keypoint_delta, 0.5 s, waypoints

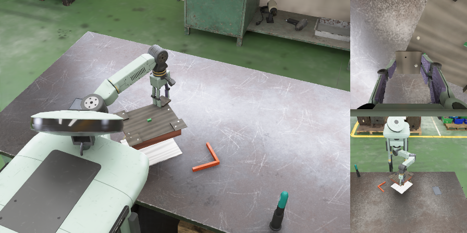R -77 1242 1432, 4 100 -4, -65 0 -76, 58. Base. Camera 1448, -1 69 73, 100 1 0

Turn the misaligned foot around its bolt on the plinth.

R499505501489500492513500507
